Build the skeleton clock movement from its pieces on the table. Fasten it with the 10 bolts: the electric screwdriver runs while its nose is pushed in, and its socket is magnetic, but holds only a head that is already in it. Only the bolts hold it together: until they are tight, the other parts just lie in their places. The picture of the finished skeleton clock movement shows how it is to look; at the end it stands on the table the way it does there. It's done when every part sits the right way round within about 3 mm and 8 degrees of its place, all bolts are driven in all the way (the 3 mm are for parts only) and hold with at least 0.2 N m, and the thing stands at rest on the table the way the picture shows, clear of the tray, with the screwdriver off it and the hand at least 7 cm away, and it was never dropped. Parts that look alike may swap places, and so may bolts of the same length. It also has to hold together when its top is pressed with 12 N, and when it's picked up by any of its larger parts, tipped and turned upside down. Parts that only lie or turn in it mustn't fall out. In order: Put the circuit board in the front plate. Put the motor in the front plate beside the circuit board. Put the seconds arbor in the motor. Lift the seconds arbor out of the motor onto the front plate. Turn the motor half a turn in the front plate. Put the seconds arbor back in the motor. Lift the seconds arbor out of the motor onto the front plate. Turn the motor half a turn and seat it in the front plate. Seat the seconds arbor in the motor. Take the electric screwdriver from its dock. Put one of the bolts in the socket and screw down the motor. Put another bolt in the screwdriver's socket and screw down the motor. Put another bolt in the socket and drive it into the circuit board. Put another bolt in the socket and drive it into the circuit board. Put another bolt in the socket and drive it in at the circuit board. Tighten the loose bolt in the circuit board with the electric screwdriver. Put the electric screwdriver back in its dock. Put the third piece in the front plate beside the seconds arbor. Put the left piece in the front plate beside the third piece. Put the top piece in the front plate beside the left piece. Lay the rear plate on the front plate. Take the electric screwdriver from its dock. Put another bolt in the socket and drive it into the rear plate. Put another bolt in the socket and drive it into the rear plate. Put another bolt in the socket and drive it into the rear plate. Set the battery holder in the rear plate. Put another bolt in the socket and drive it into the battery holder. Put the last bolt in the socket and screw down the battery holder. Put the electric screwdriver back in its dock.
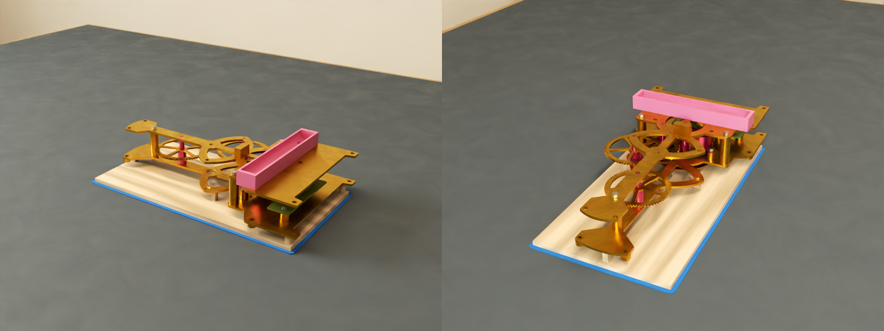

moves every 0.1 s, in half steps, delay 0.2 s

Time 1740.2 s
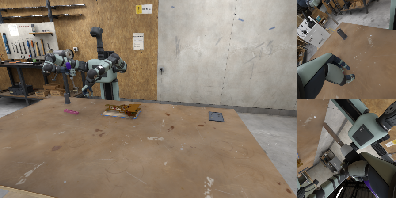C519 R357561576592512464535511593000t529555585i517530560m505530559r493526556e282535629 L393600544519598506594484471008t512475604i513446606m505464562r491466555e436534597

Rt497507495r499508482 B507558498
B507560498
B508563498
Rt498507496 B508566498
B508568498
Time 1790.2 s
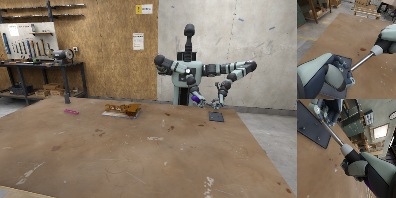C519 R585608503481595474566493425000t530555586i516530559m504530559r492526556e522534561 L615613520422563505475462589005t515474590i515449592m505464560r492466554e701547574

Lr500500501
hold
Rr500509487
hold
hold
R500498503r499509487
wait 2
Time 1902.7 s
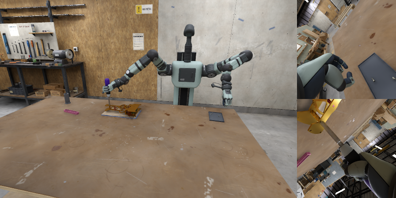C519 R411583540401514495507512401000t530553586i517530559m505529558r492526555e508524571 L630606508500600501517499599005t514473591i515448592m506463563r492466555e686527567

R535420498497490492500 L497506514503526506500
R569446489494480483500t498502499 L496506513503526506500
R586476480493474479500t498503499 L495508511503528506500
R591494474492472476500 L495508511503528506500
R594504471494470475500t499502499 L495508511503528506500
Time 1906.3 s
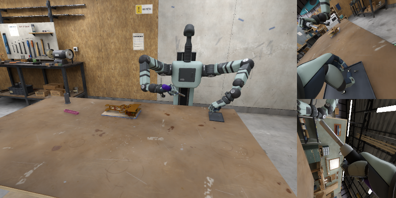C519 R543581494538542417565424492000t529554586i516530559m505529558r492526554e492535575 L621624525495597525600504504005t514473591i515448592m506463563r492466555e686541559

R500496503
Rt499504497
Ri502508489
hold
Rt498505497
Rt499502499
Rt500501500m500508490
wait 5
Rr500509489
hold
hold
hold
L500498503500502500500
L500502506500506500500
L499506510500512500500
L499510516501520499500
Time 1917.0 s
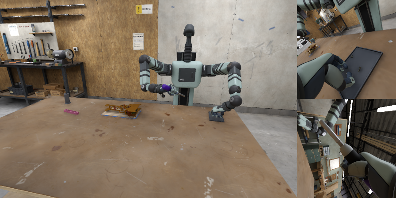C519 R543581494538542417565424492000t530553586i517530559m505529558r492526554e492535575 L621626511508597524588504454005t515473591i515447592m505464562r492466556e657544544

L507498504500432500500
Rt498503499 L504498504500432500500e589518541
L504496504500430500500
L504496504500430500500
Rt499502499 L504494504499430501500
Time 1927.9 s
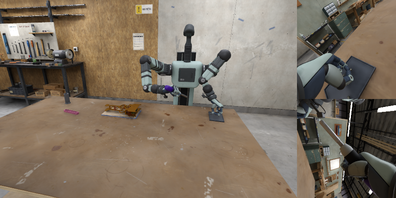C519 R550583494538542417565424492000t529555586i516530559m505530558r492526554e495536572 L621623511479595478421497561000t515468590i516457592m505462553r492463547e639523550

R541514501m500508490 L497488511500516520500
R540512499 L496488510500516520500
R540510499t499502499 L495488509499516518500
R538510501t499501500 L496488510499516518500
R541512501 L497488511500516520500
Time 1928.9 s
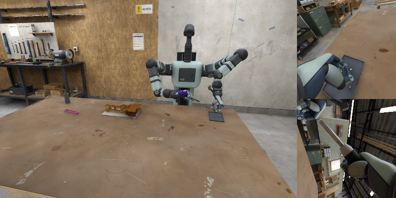C519 R573592492538542417565424492000t529553586i517530559m504530558r492526554e507542563 L617617516443581489446474580000t515468590i516457592m505462553r492463547e674524560

R542514502 L495488509500516520500
R541514501 L493486510499516518500
R540512502i501508489 L495488511500514517500
R534512505 L496490510502514516500
R528512508 L496492507500512514500
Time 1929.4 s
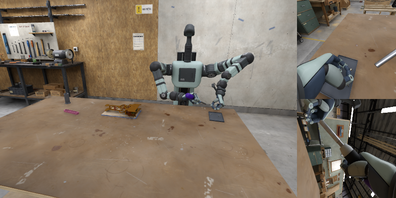C519 R583596492538542417565424492000t529553586i517530559m504530558r492526554e515547559 L616614518430572497462466586000t515468590i516457592m505462553r492463547e690532568

R520510508 L494494506499508513500
R514508508t499502499 L496494507500506508500
R511504508t499503499 L497494506500506506500
R509502508 L499494504500504506500
R507502510 L499496504500504506500
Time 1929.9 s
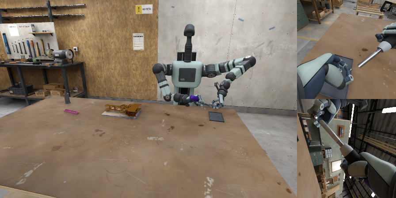C519 R590599493538542417565424492000t529553586i517530559m504530558r492526554e519550558 L615613520423564504473462589000t515468590i516457592m505462553r492463547e697538572

Rt499503498
Rt499504498 L497498503
hold
R497498503 L497498503
Rt498504497
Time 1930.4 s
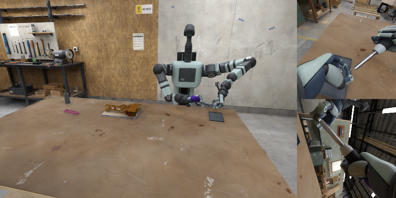C519 R591600494538542417565424492000t529554586i516530559m504530558r492526554e519550557 L615612520422562505475462589000t515468590i516457592m505462553r492463547e698539573

hold
hold
Rt499504497r499509490
hold
Ri502508489
Rt498504498
hold
Rt499502500
Rt500501500
hold
Rr500509489
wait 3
Rm501508489
hold
hold
Ri501508489
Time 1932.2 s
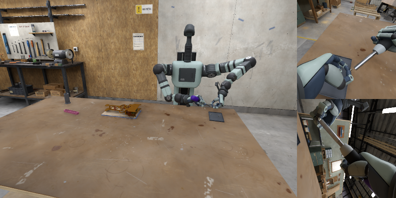C519 R591600494538542417565424492000t530553587i517530559m505529558r492527555e519550557 L615612520422562505475462589000t515468590i516457592m505462553r492463547e698539573

Rr499509489
Rm500508490
R501496504
R507496504
R510496504t498503498
R507498504
R506500506
R503500506t498503498
R503498506
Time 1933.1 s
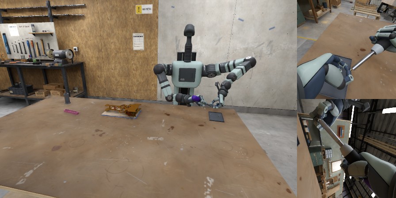C519 R593600494538542417565424492000t529554586i517530559m505529558r492527555e521551557 L615612520422562505475462589000t515468590i516457592m505462553r492463547e698539573

Rt498504498
R503498506m500508490
R502498507t499504497
R499500507
hold
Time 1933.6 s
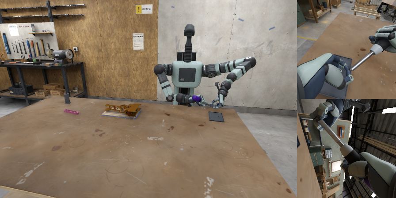C519 R593600494538542417565424492000t529554586i516530559m505529558r492527555e521551557 L615613520422562505475461589000t515468590i516457592m505462553r492463547e698539573

R499500504
R497502503r499509488
R499502501t499504498
R499500499
Rt499502499
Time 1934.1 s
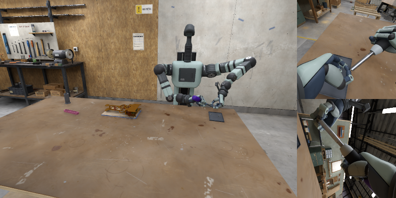C519 R593601494538542418565424492000t529554585i516530559m505529558r492526554e521551557 L615612520422562505475462589000t515468590i516457592m505462553r492463547e698539573

R500496500
R501494501t499502499
hold
R500494503
R499494504
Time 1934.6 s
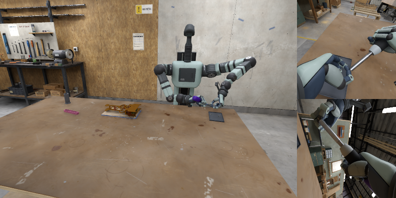C519 R594600494538542418565424492000t529554586i516530559m505529558r492526554e521551557 L615612520422562505475462589000t515468590i516457592m505462553r492463547e698539573

R500494506r500509489
R497496506t499503499
R496498507i502508488
R494500506t499504498
R496500504
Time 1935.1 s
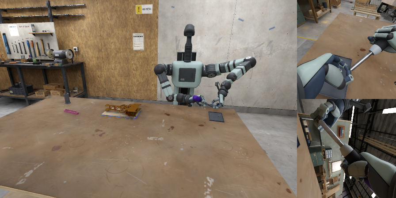C519 R594600494538541417565425492000t529554586i516530559m505529558r492526554e521551557 L615612520422562505475462589000t515468590i516457592m505462553r492463547e698539573

R497500503t499502499
R497500503
R499500501t499501499
Rr499509489
R500496503
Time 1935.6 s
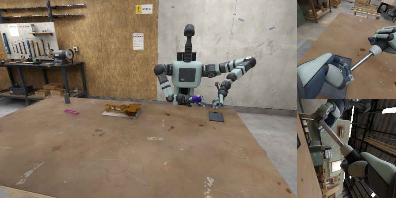C519 R593601494538542417565424492000t530553587i517530559m505529558r493526554e521551557 L615612520422562505475462589000t515468590i516457592m505462553r492463547e698539573

R501496504i501508489
hold
Rm500508491
Rt499502499 Lt502487492
Rt499503499
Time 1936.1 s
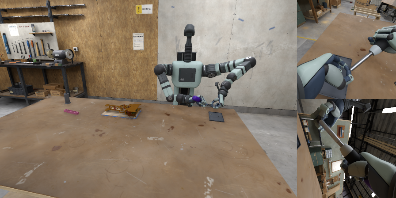C519 R594600494538542418565424492000t529553586i517530559m504529558r492526554e521551557 L615612520422562505475462589000t515468590i516457592m505462553r492463547e698539573

hold
Rt499503498
hold
R500498503500500500500t499504497
hold
R499498504
hold
Rt498504498
R499498504503502503500r500509490
R496502504513508507500
R493504504523514514500
R493504507526516516500t499505497
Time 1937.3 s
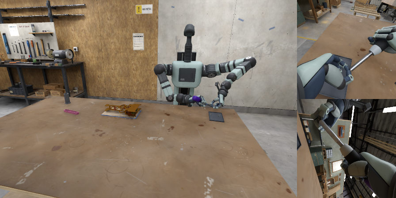C519 R593601494534548419567427485000t529554586i516530559m504530558r493527554e521549557 L615612520422562505475462589000t515468590i516457592m505462553r492463547e698539573

R493502507527516518500 Li503512491
R492504509529516516500r499509489e498446520
R489504512529518516500
R489504512529518516500
R490500510524516515500t499502499m501508490
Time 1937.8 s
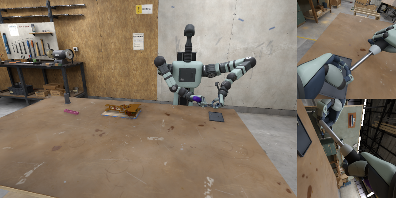C519 R591604496516569429572443460000t529555586i516530559m504530558r492527554e521534562 L615612520422562505475461589000t515468590i516457592m505462552r492463547e698539573

R495498509516510510500t500501500
hold
Rt499501499 L499498501
hold
hold
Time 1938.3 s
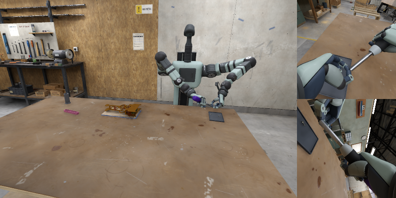C519 R589605497506578437572453449000t530553587i517530559m505530558r492527554e523528564 L615612520422562505475462589000t515467590i516457592m505462552r492463547e698539573

hold
hold
Rm500508490
hold
hold
hold
hold
R497496503
R496496501
Lt501487492
hold
hold
Rm500508490
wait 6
R500498503
hold
hold
R500496503 L497498503t501493496i502507496
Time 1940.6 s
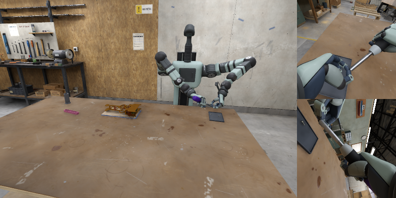C519 R589605497505577437572453449000t529553586i517530559m505530558r492527554e523529564 L615612520422562505475462589000t515467590i516457592m505462552r492463547e698539573

Lt500499500i500501500
Lt500501500i500499500
Ri502508488
Rt499502499 Lt500501500i500498500
Lt500502500
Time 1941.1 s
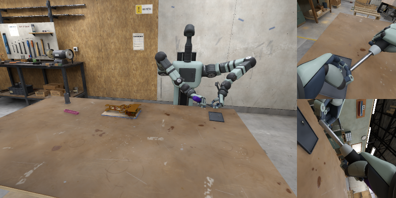C519 R589605496506577437572453449000t529553586i517530559m505530558r492527554e523529564 L615612520422562505475462589000t515468591i516457592m505462552r492463547e698539573

Lt500506500i499495500
Lt500506500i499494500m500501504r500502503
Lt499504500m500500505r500502505
Lt499500500m500500506r500502506
Lt500498500r500501505
Rr499509488 Lm500499503
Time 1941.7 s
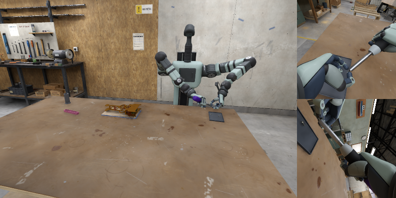C519 R590605497506578437572453449000t529553586i517530559m505529558r492527554e523528564 L615612520422562505475462589005t515474590i515450592m505463556r492465551e698539573

Lt500498500m500500502r500500502
Lm500500502
Ri501508489
Lm500500501
Lm500500501
hold
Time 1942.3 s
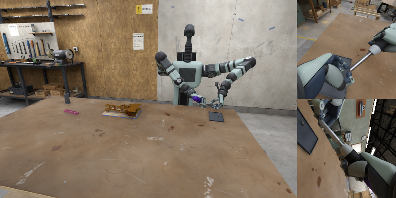C519 R589605497506578437572453449000t529553586i517530559m505529558r492526554e523529564 L615612520422562505475462589003t514471591i515449592m505463561r492466555e698539573

Lm500500501
Rr499509489
Rt499503499
hold
Rr500509489
Rt499504498
hold
R497496503t498504497
R487488496
R474474489t498504497
R456456491500504503500
R436444500502510507500t499504497
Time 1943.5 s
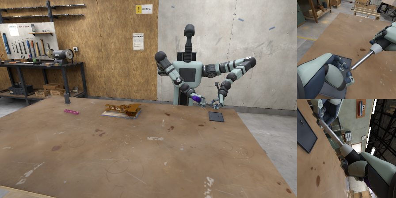C519 R587603495506578437572453449000t529554586i516530559m505529558r493526554e521527565 L615612520422562505475462589003t514471591i515449592m505463562r492466555e698539573

R424452518503516514500r499509490
R417470534505522521500 L500498503
R415482540505526524500e491454541
R412482540505528524500t498504498
R409480537506528525500
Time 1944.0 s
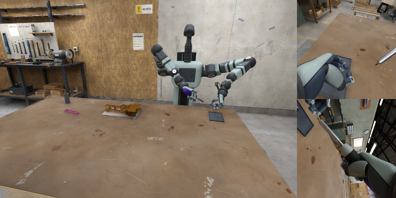C519 R564593501482578440568466435000t529555585i516530559m505529558r492527554e516514577 L615612520422562505475462589003t514471591i515449592m505463562r492466555e698539573

R406478537506528525500
R407478539506528525500t499502499
R409478540506528525500t500501500
R406480540505528527500
R403488540505528524500
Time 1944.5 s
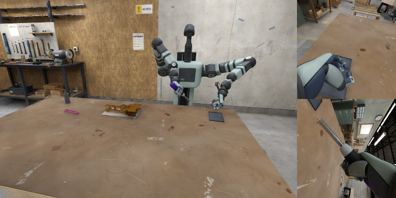C519 R539587512451573453555484418000t529554586i516530559m505529558r492527554e518503588 L615612520422562505475462589003t514471591i515449592m505463562r492466555e698539573

R402488542506528525500
R402484542506528525500
R405478542505528527500e512490517
R407478541503528525500
R407480541505528524500
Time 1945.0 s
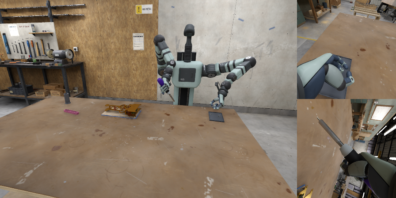C519 R515584522427562470537497407000t530553587i516530559m505529558r492527554e522498595 L615612520422562505475462589003t514471591i515449592m505463562r492466555e698539573

R407482541505526524500
R406482540505526524500
R403482543505528524500
R403480540505528524500
R400482537505528524500i502508489
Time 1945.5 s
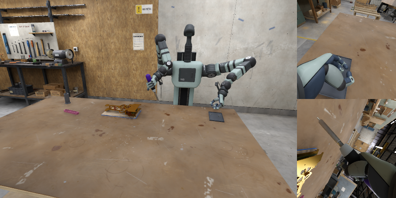C519 R489578534411544492512506401000t530553587i516530559m505529558r492527554e524497597 L615612520422562505475462589003t514471591i515449592m505463562r492466555e698539573

R402484533505526524500
R404486533505526524500e484520468
R407484536505526524500
R409486540505526524500
R427502533503520517500
